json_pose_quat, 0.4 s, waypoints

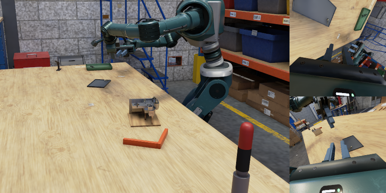R 480 15 900, 9 98 -16, 99 -10 -10, 20. L 481 162 930, 10 -67 -73, 27 -69 67, 29. Base. Camera -35 1868 1267, 18 -93 -31, -98 -20 1
{"right": {"position": [0.480, 0.015, 0.900], "rotation": [0.460, -0.588, -0.486, -0.454], "gripper": 0.020}, "left": {"position": [0.481, 0.162, 0.930], "rotation": [0.365, 0.920, 0.146, -0.002], "gripper": 0.029}, "base": [0.000, 0.000, 0.000]}

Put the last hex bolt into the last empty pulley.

{"right": {"position": [0.481, 0.015, 0.900], "rotation": [0.460, -0.586, -0.487, -0.457]}, "left": {"position": [0.524, 0.140, 0.866], "rotation": [0.143, 0.965, 0.220, -0.003]}}
